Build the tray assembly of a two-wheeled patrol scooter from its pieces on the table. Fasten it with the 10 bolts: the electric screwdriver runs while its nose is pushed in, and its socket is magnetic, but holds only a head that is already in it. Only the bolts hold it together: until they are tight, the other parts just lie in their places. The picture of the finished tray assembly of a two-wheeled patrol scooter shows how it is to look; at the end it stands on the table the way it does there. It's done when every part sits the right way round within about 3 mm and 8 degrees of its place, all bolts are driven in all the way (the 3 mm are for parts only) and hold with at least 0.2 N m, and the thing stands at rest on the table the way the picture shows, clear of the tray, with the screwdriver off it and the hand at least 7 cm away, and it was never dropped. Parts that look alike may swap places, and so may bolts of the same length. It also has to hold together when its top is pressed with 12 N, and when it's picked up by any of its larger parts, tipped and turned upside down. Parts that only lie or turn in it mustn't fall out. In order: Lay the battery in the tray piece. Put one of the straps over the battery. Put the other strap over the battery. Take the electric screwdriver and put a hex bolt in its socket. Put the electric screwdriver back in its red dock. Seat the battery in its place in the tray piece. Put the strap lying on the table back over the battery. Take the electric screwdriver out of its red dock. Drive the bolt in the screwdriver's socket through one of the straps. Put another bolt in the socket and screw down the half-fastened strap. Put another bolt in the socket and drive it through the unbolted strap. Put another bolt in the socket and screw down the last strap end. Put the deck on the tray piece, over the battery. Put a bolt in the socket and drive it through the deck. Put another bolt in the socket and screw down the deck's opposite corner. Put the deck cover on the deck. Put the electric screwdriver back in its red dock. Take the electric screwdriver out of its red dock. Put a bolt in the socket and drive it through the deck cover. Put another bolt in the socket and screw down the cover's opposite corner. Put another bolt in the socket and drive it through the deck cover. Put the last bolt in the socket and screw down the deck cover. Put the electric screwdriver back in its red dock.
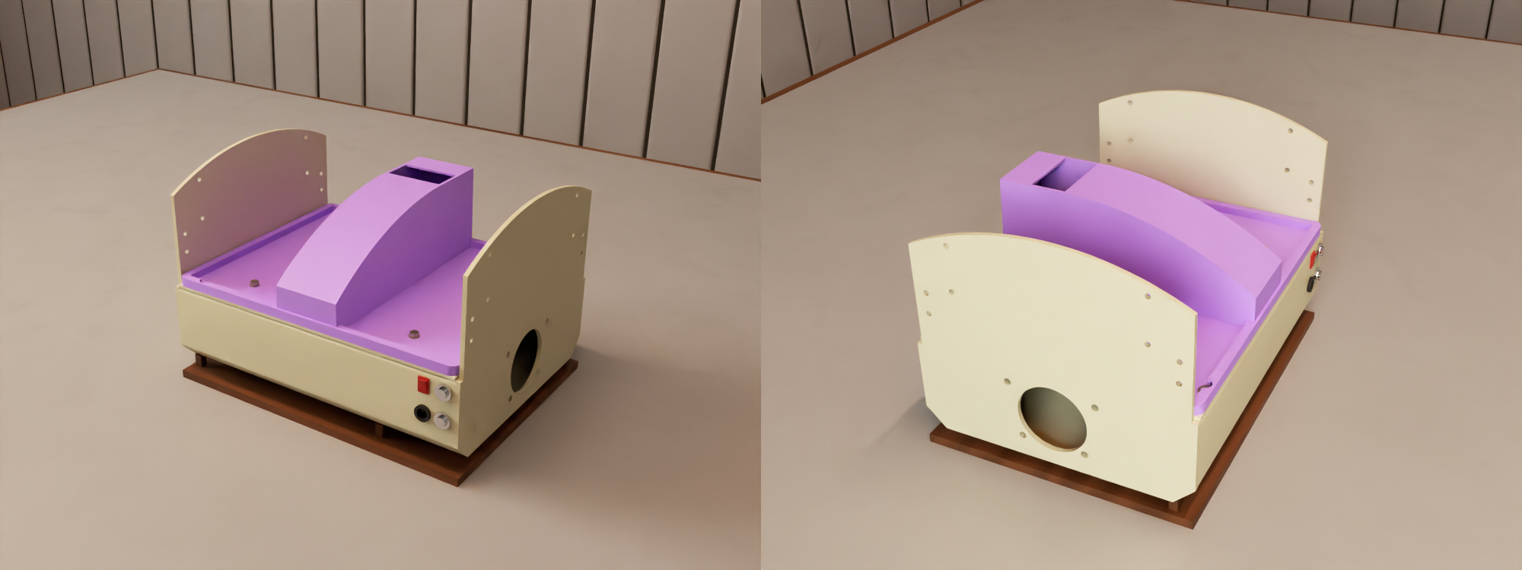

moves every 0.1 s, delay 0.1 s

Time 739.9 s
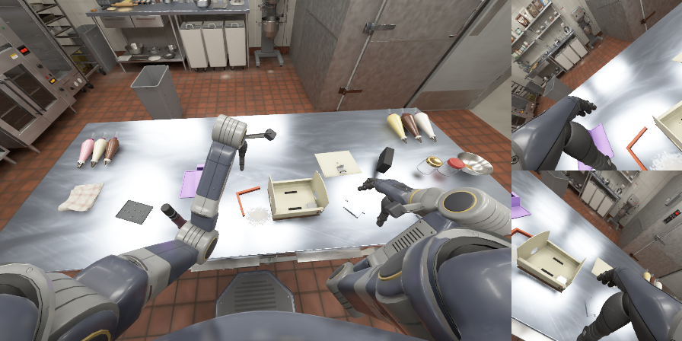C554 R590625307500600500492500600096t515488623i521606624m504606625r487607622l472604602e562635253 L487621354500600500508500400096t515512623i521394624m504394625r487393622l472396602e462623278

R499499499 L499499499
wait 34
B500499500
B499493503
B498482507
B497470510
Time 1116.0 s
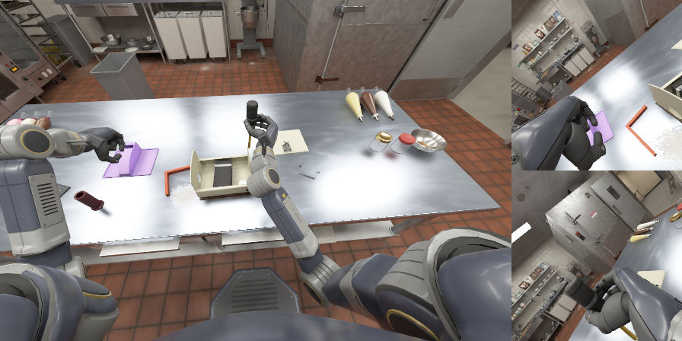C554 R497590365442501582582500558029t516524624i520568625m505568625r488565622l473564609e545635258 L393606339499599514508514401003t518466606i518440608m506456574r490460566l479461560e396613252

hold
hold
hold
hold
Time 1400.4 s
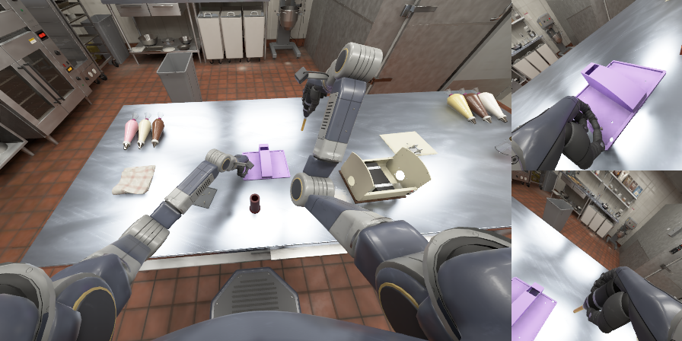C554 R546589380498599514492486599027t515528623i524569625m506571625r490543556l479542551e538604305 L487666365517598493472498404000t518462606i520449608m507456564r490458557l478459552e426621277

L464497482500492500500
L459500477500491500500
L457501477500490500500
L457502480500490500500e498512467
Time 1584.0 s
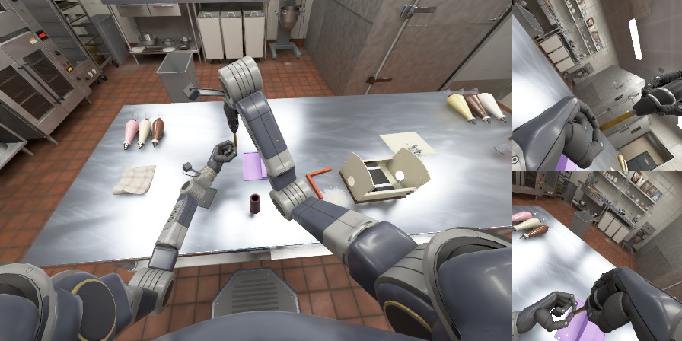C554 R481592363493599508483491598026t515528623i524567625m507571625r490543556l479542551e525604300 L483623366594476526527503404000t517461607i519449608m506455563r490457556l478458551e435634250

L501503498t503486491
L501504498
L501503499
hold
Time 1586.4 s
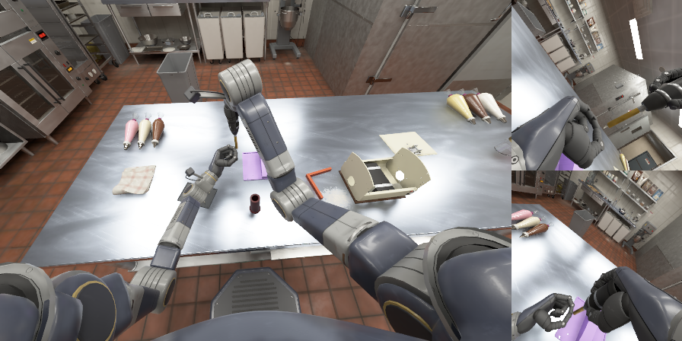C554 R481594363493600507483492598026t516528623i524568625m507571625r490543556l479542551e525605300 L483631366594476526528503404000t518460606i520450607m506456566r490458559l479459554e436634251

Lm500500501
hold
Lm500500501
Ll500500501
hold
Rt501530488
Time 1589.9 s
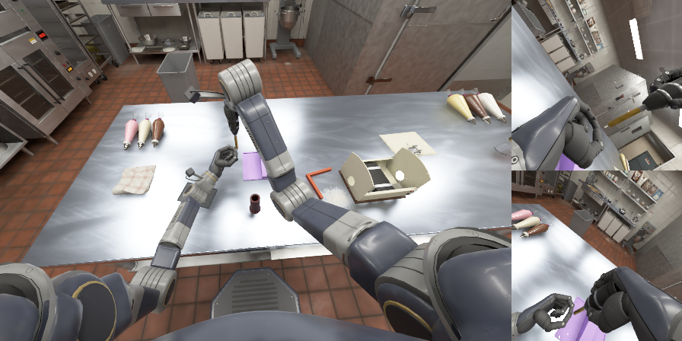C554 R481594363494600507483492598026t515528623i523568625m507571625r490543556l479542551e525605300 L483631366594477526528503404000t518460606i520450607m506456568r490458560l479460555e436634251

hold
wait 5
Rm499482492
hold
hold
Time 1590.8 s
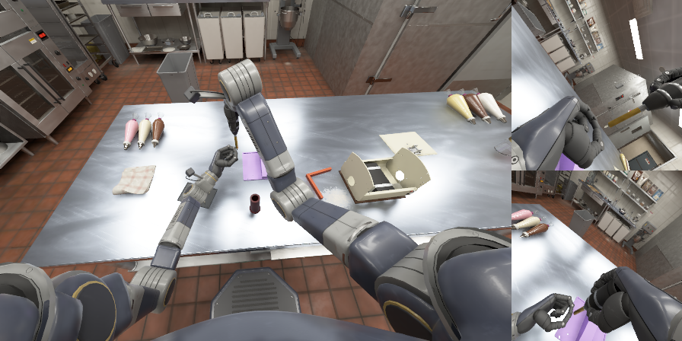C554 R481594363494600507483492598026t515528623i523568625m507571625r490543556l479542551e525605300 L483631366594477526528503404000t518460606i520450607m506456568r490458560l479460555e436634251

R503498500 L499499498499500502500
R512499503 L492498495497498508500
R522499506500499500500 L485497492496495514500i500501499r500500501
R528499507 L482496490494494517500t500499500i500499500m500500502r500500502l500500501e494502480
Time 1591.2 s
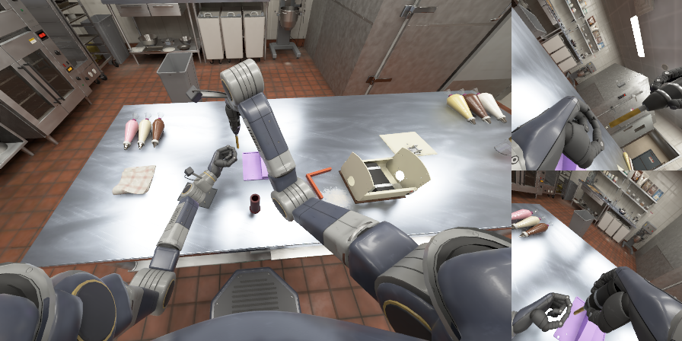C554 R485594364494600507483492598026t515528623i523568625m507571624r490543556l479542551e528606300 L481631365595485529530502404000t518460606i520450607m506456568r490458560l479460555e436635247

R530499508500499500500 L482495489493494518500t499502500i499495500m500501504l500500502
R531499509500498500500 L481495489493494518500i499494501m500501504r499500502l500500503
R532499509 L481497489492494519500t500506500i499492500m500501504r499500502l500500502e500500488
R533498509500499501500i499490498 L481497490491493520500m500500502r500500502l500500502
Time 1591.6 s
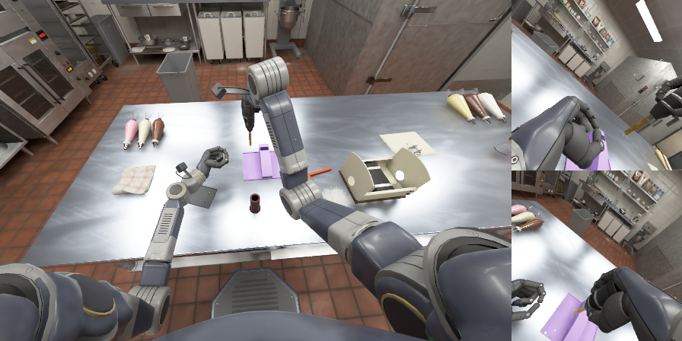C554 R498594369493600506480492598026t515528623i523568625m507571624r490543556l479542551e534607302 L472630361591514538538501408000t517462606i519445608m506457572r490458563l478460557e436635239

R535498508500499501500 L480497491490493519500i499496500m500499502r500500502
R540498508500498500500 L481498491491493518500
R544497509500498500500 L483499492492494515500r500501501l501501501
R546496507500498500500 L490499495495497509500r500501501
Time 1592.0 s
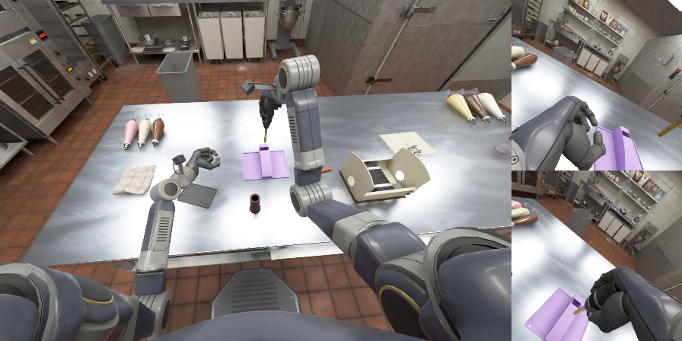C554 R514594373493600506478492597026t515528623i524567625m507571624r490543556l479542551e542608304 L463630357579544543548500412003t518466606i518440608m506456574r490459565l478460559e437635238

R547497505500498500500
R548497502500498500500
R548497500500498500500
R548497499500498501500
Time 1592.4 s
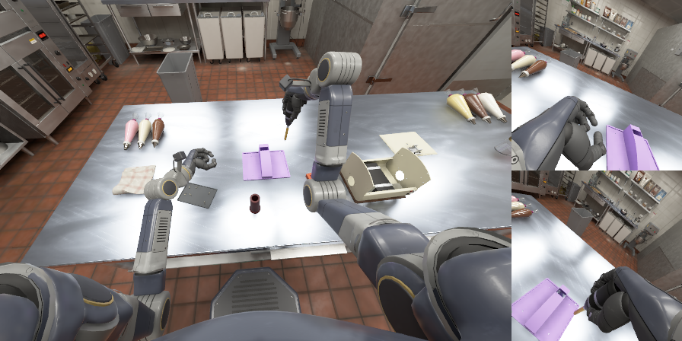C554 R535594376492600506475493597026t515528623i524567625m507571624r490543556l479542551e551607305 L461630357576549543549500413003t518466606i518440608m506456574r490459565l479461560e436635238

R548498499500498500500
R547499498500498500500
R546499496500498500500
R546498494500498500500
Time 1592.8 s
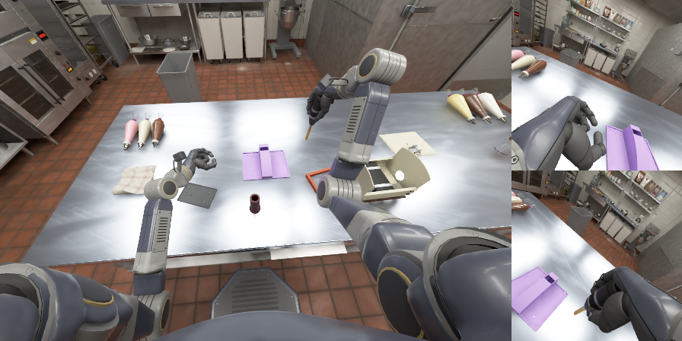C554 R557594376491599505472493596025t515528623i524567625m507571624r490543556l479542551e560606305 L461630357576549543549500413003t518466606i518440608m506456574r490459565l479461560e436635238

R546497492500498500500
R545498489500498500500
R545497487500498500500i498490497
R545497487500498500500
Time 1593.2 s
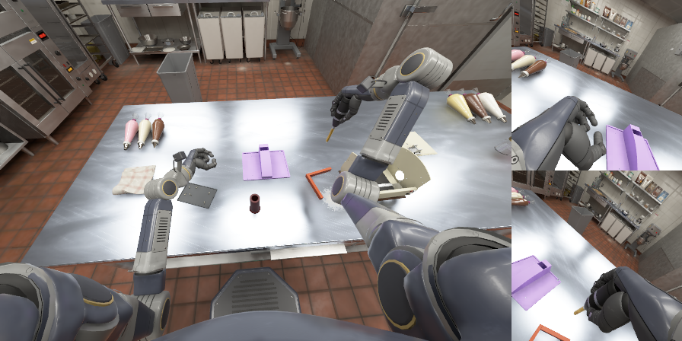C554 R577594372491599504469493595025t515529623i524567625m507571624r490543556l479542551e571604305 L461630357576549543549500413003t518466606i518440608m506456574r490459565l479461560e436635238

R544497487499498500500
R543497486499498500500m499482493
R544496486500498500500
R544496486
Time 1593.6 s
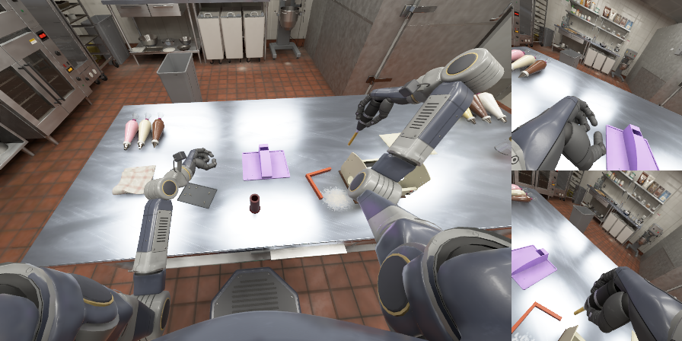C554 R597593367490599503466494594025t515529623i524567625m506571624r490543556l479542551e582599304 L461630357576549543549500413003t518466606i518440608m506456574r490459565l479461560e436635238

R544497485500499500500
R544498484500498500500
R544498484500498500500
R544497484500498500500
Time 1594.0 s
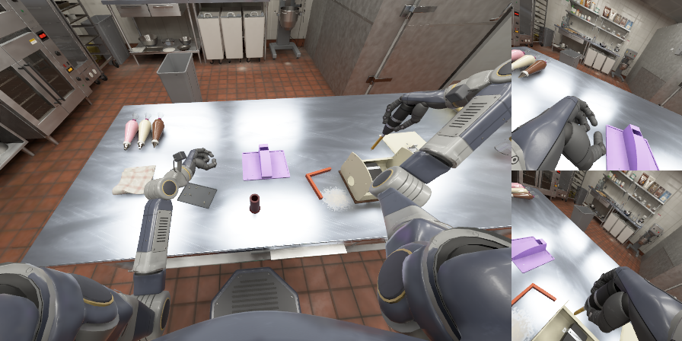C554 R618593361489599503463494593025t515529623i524567625m506571624r490543556l479542551e593593300 L461630357576549543549500413003t518466606i518440608m506456574r490459565l479461560e436635238

R542495484500498500500
R541495485500498500500
R540498486
R537505485500499499500
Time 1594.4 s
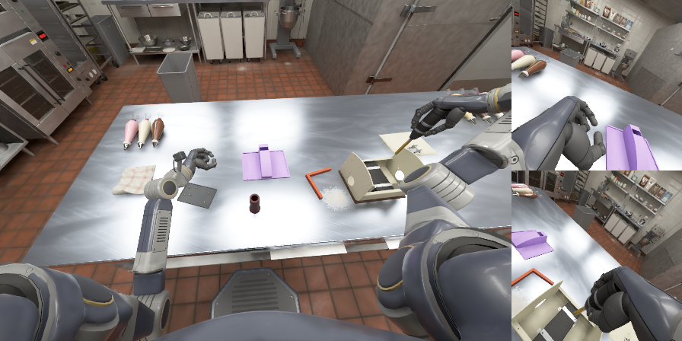C554 R637592355488599502460494592025t515529623i524567625m506571624r490543556l479542551e605582295 L461630357576549543549500413003t518466606i518440608m506456574r490459565l479461560e436635238

R532513485500498499500
R521521487
R510527490
R502530493
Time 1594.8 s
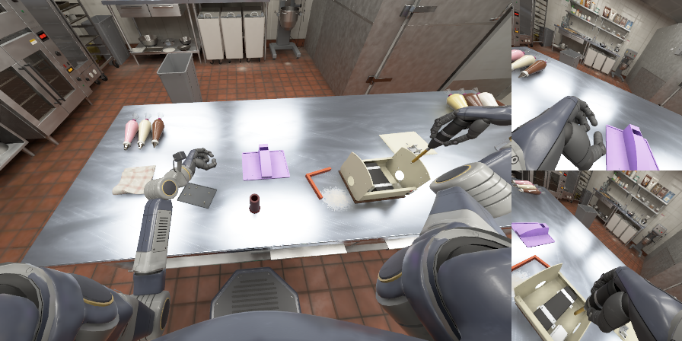C554 R650600349488599501458494591025t515529623i524567625m506571624r490543556l479542551e609581290 L461630357576549543549500413003t518466606i518440608m506456574r490459565l479461560e435635239

R498529495
R496529495
R496529494
R496529493
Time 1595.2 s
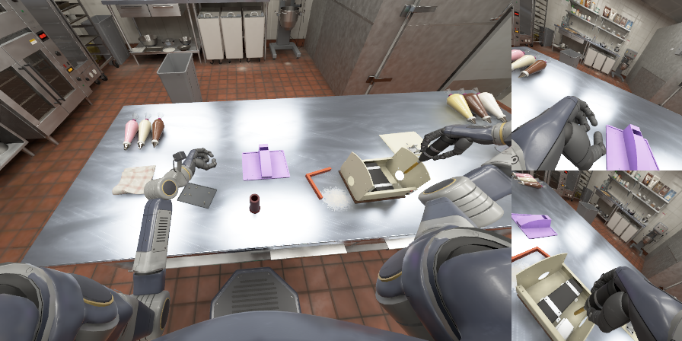C554 R649615347489599501459494591025t515529623i524567625m506571624r490543556l479542551e607591288 L461630357576549543549500413003t518466606i518440608m506456574r490459565l479461560e435635238

R496528493
R496523494
R497516496
R499507498
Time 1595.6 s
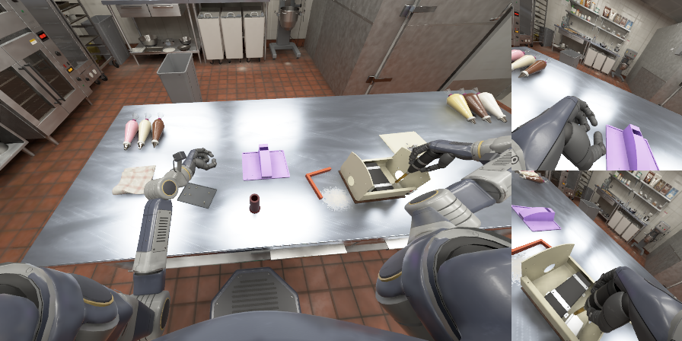C554 R648627345489599501459494591025t515529623i524567625m506571624r490543556l479542551e604598286 L461630357576549543549500413003t518466606i518440608m506456574r490459565l479461560e435635238

hold
hold
hold
hold
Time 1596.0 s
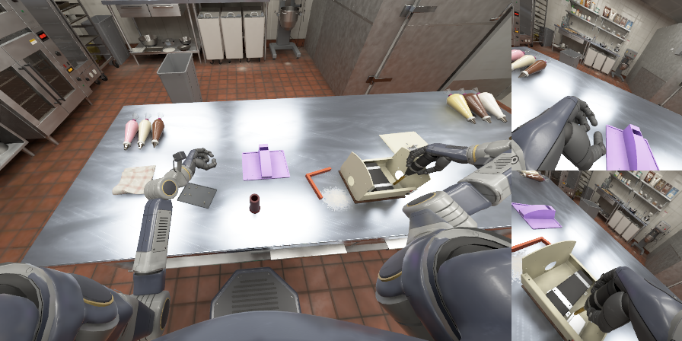C554 R648628345489599501459494591025t515529623i524567625m506571624r490543556l479542551e604598286 L461630357576549543549500413003t518466606i518440608m506456574r490459565l479461560e435635238

hold
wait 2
Rt501529488
hold
hold
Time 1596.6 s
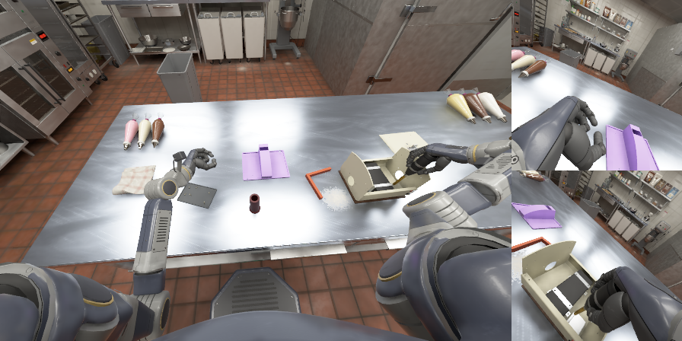C554 R648628345489599501459494591025t515529623i524567625m506571624r490543556l479542551e604598286 L461630357576549543549500413003t518466606i518440608m506456574r490459565l479461560e435635238

hold
hold
hold
hold
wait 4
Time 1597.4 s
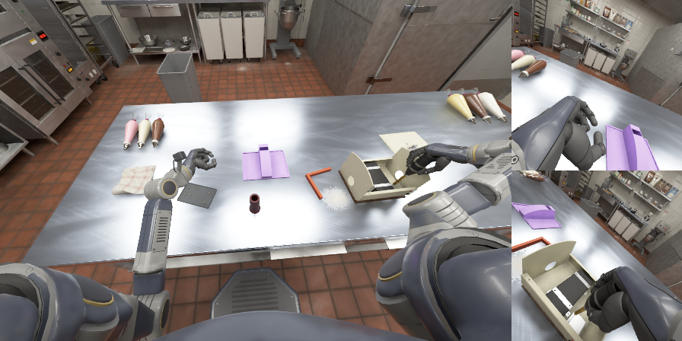C554 R648628345489599501459494591025t515529623i524567625m506571624r490543556l479542551e604598286 L461630357576549543549500413003t518466606i518440608m506456574r490459565l479461560e435635238

hold
hold
hold
hold
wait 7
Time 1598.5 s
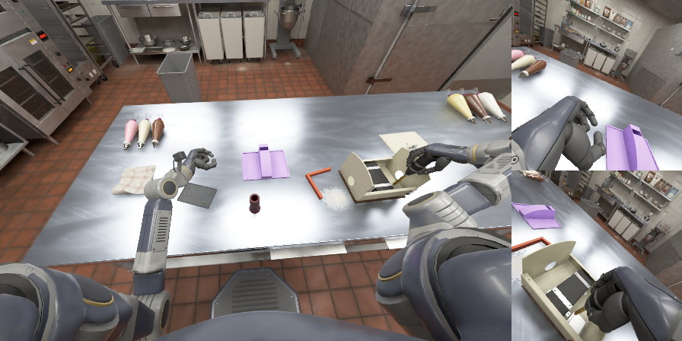C554 R648628345489599501459494591025t515529623i524567625m506571624r490543556l479542551e604598286 L461630357576549543549500413003t518466606i518440608m506456574r490459565l479461560e435635238

hold
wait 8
R498498499
R497500498t502529488
R496503496
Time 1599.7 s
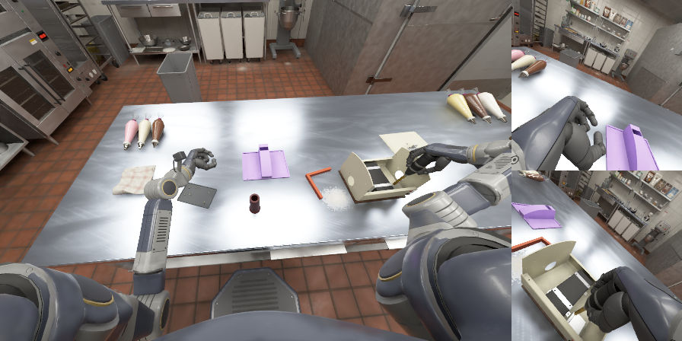C554 R648629345489599501459494591025t515529623i524567625m506571624r490543556l479542551e604598286 L461630357576549543549500413003t518466606i518440608m506456574r490459565l479461560e435635238

R495506496
R493508496
R494507496
R497504498
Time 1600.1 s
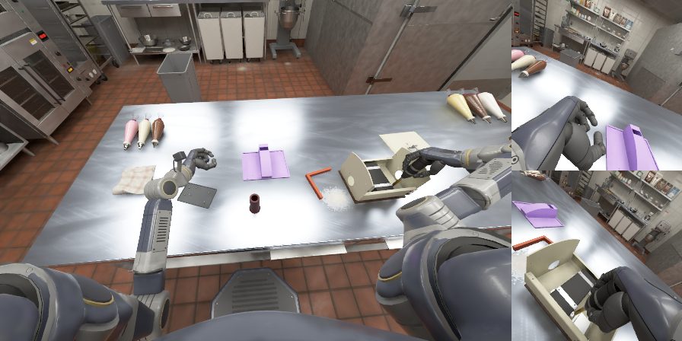C554 R646633343489599501459494591025t515529623i524567625m506571624r490543556l479542551e602602285 L461630357576549543549500413003t518466606i518440608m506456574r490459565l479461560e435635239

R499502499
R499501499
R499501499
R498502499
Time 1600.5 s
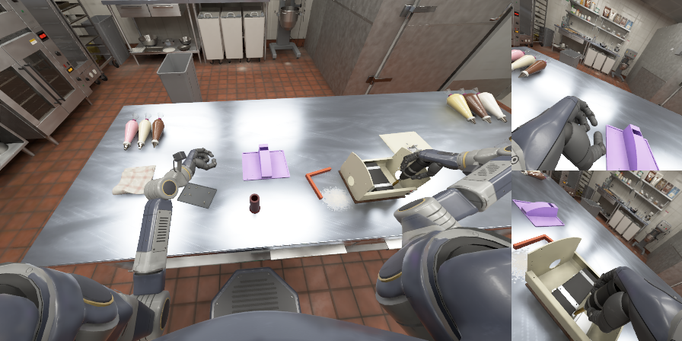C554 R646634343489599502459494591025t515529623i524567625m506571624r490543556l479542551e601603285 L461630357576549543549500413003t518466606i518440608m506456574r490459565l479461560e436635239

hold
hold
R499501499500500501500
hold
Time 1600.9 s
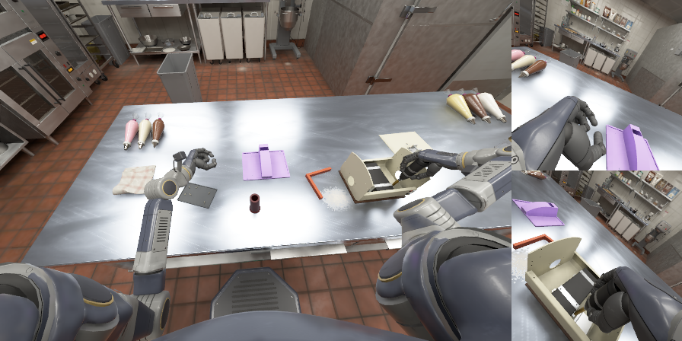C554 R646634344489599502459494591025t515529623i523567625m506571624r490543556l479542551e602603285 L461631357576549543549500413003t518466606i518440608m506456574r490459565l479461560e436635239

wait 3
Ri499489497
hold
hold
Ri498490497
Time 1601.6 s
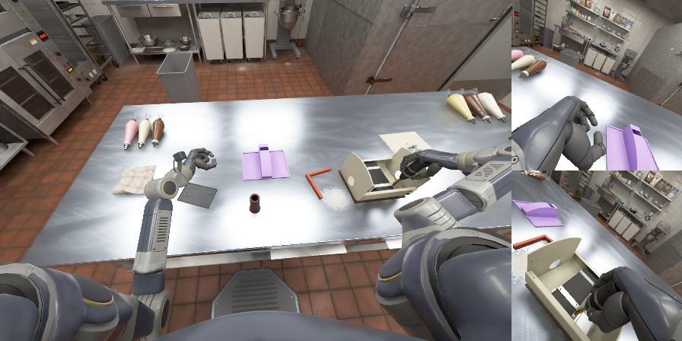C554 R646634344489599502459494591025t515529623i524567625m506571624r490543556l479542551e602603285 L461630357576549543549500413003t518466606i518440608m506456574r490459565l479461560e436635239

hold
hold
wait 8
R498500500
R496500500
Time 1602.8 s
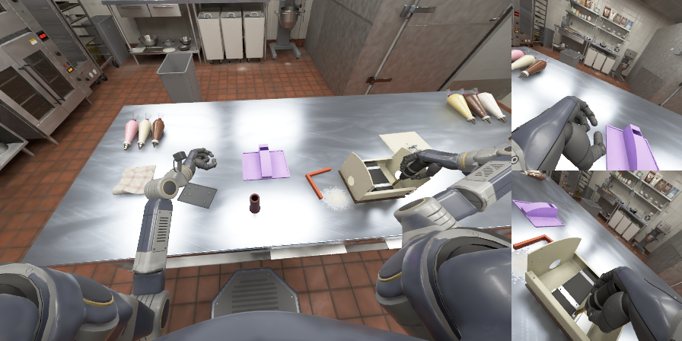C554 R646634344489599502459494591025t515529623i524567625m506571624r490543556l479542551e602603285 L461630357576549543549500413003t518466606i518440608m506456574r490459565l479461560e436635239

R496500499
R497500499
hold
R499501498
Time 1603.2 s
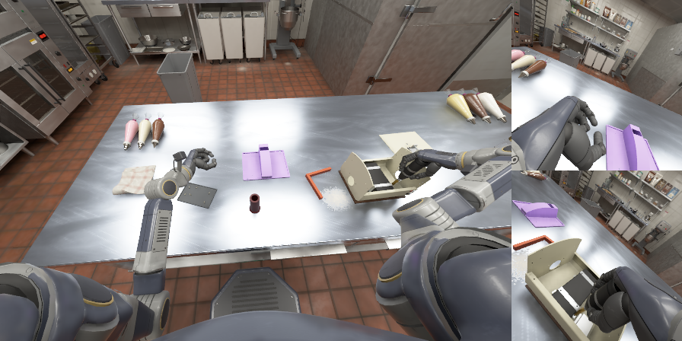C554 R645634344489599502459494591025t515529623i524567625m506571624r490543556l479542551e601603285 L461630357576549543549500413003t518466606i518440608m506456574r490459565l479461560e436635239

R500501498
R501501498
Ri498489497
hold
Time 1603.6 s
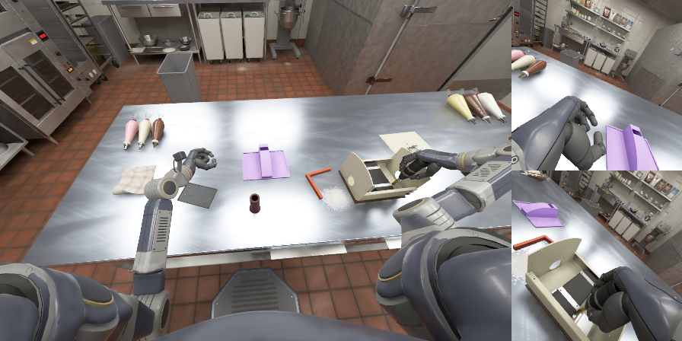C554 R646634344488599502459493591025t515529623i523567625m506571624r490543556l479542551e601603285 L461630357576549543549500413003t518466606i518440608m506456574r490459565l479461560e436635239

R499501499
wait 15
R500500498
R501500497
R501501497
R501501497
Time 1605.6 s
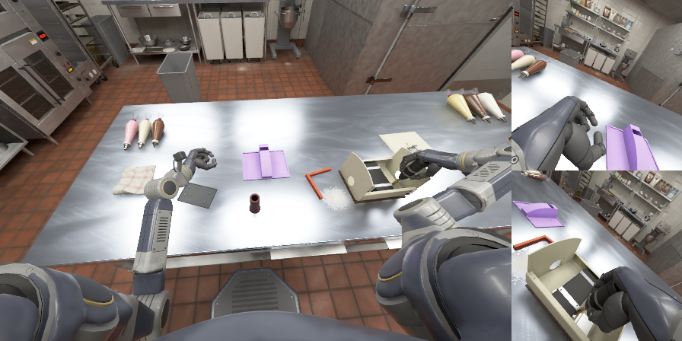C554 R646634343488599502459493591025t515529623i523567625m506571624r490543556l479542551e602603285 L461630357576549543549500413003t518466606i518440608m506456574r490459565l479461560e436635239

R501499499
R500496500
R499496501
R498497501
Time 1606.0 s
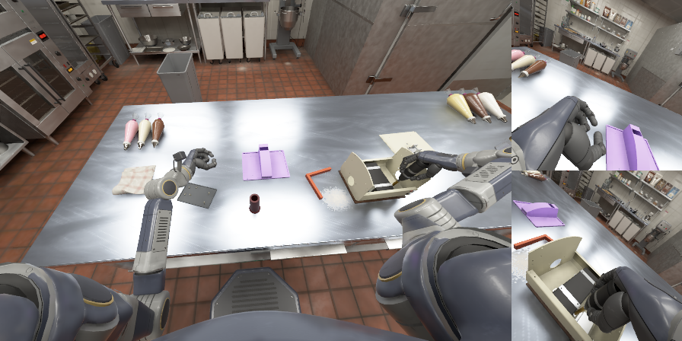C554 R646635343488599502459493591025t515529623i523567625m506571624r490543556l479542551e602602284 L461630357576549543549500413003t518466606i518440608m506456574r490459565l479461560e435635238

R497498500500500499500
R496498498
R497498497
R498498497
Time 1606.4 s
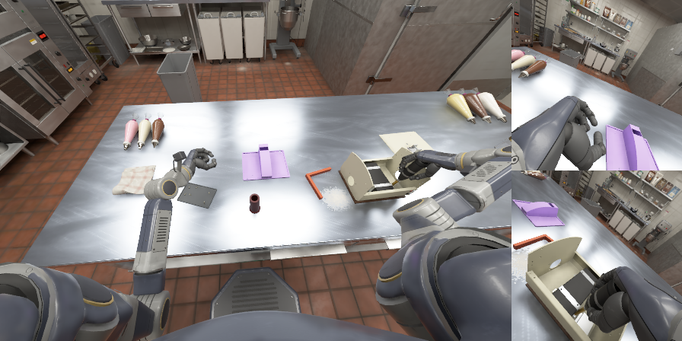C554 R645635343489599501459494591025t515529623i523567625m506571624r490543556l479542551e601604284 L461630357576549543549500413003t518466606i518440608m506456574r490459565l479461560e435635238

R500497496
R501497497
R501498498
R501499499
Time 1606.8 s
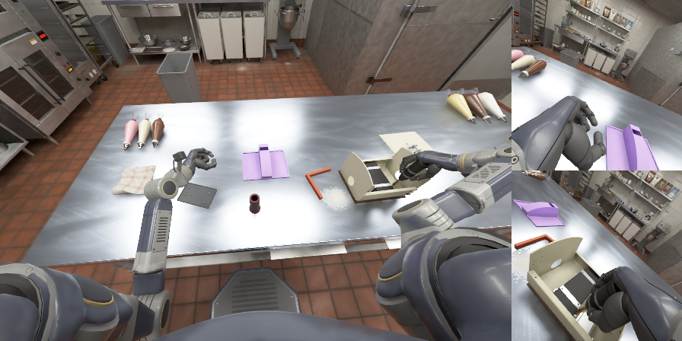C554 R645635343488599502459494591025t515529623i523567625m506571624r490543556l479542551e601603284 L461630357576549543549500413003t518466606i518440608m506456574r490459565l479461560e436635238

R499499500
hold
hold
hold
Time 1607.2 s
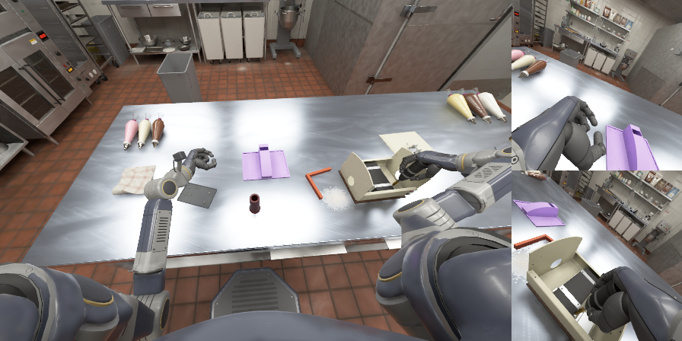C554 R646636343488599502459494591025t515529623i523567625m506571624r490543556l479542551e601603284 L461630357576549543549500413003t518466606i518440608m506456574r490459565l479461560e436635238

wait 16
R499500499
R499504499
R498507499
R498508499
R499507499
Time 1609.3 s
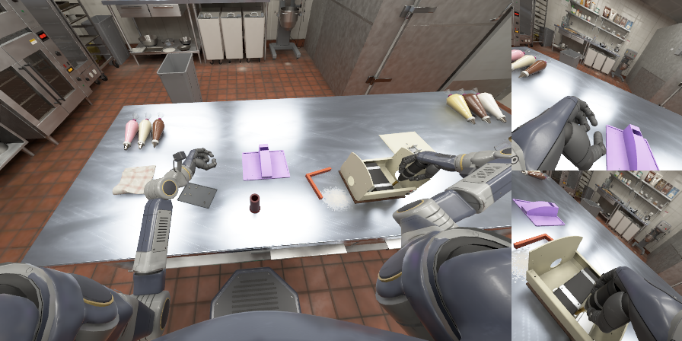C554 R646637343489599502459493591025t515529623i523567625m506571624r490543556l479542551e601604285 L461630357576549543549500413003t518466606i518440608m506456574r490459565l479461560e436635239

hold
R499506499
R499507499
hold
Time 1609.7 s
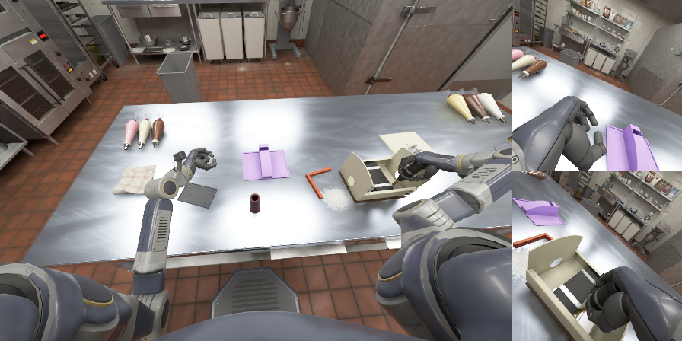C554 R646637344489599502459493591025t515529623i523567625m506571624r490543556l479542551e601604285 L461631357576549543549500413003t518466606i518440608m506456574r490459565l479461560e436635239

R499507498
hold
hold
R499507498
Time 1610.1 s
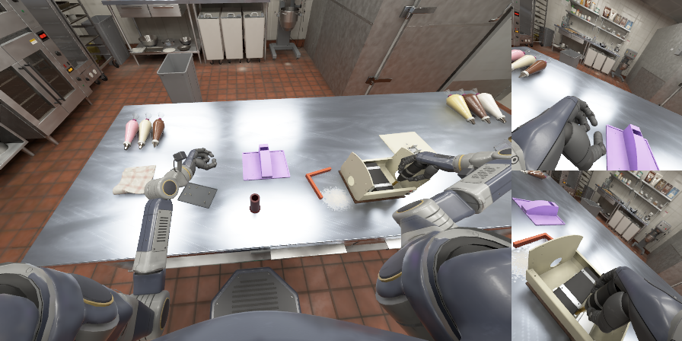C554 R646637344489599502459493591025t515529623i523567625m506571624r490543556l479542551e602604285 L461631357576549543549500413003t518466606i518440608m506456574r490459565l479461560e436635239

R499508498
hold
R499507499t501529489
hold
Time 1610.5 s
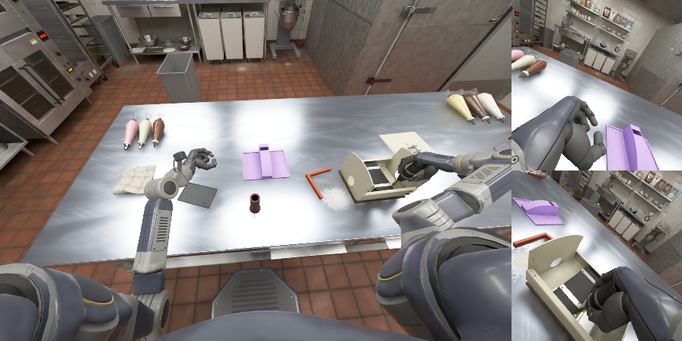C554 R646637344489599502459493591025t515529623i523567625m506571624r490543556l479542551e602604285 L461631357576549543549500413003t518466606i518440608m506456574r490459565l479461560e436635239

hold
R499507498
hold
hold
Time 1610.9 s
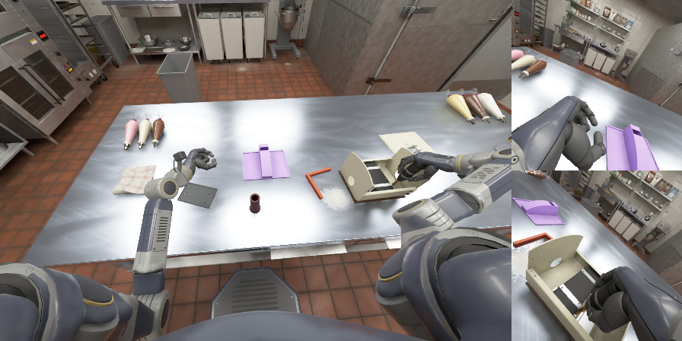C554 R646637344489599502459493591025t515529623i523567625m506571624r490543556l479542551e601604285 L461631357576549543549500413003t518466606i518440608m506456574r490459565l479461560e436635239

hold
R499507499
hold
R499508498m500483494
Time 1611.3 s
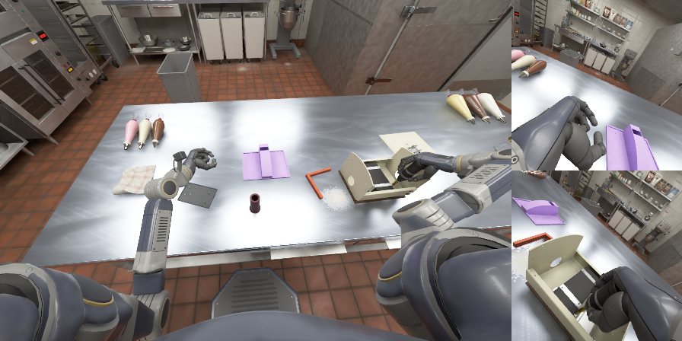C554 R646638344489599502459493591025t515529623i523567625m506571624r490543556l479542551e601604285 L461630357576549543549500413003t518466606i518440608m506456574r490459565l479461560e436635239

hold
hold
hold
hold
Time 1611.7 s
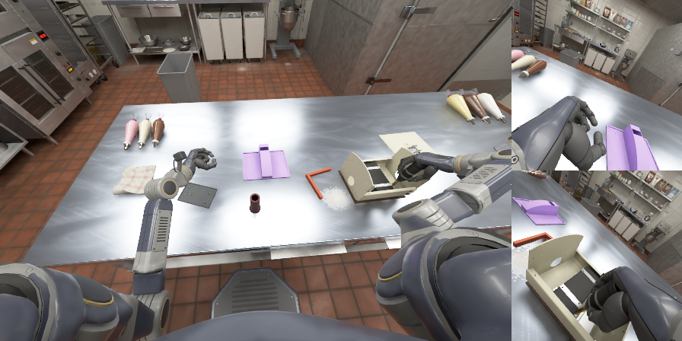C554 R646638344489599502459493591025t515529623i523567625m506571624r490543556l479542551e601604285 L461630357576549543549500413003t518466606i518440608m506456574r490459565l479461560e436635239

hold
hold
R499508499m499482493
Rt508530488i498492497
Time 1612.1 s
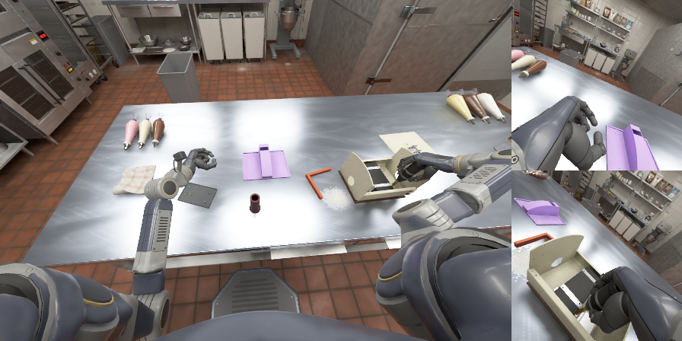C554 R646638344489599502458494590025t511528623i524566625m507571625r490543556l479542551e602604285 L461630357576549543549500413003t518466606i518440608m506456574r490459565l479461560e436635239

Ri498490497
hold
Ri498489497
Rt504529489
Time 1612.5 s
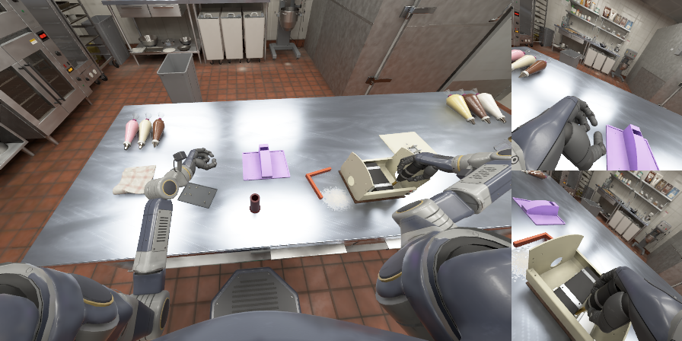C554 R646638344489599502458493591025t514529623i524567625m507572625r490543556l479541551e601604285 L461630357576549543549500413003t518466606i518440608m506456574r490459565l479461560e436635239

hold
hold
R499507498
hold
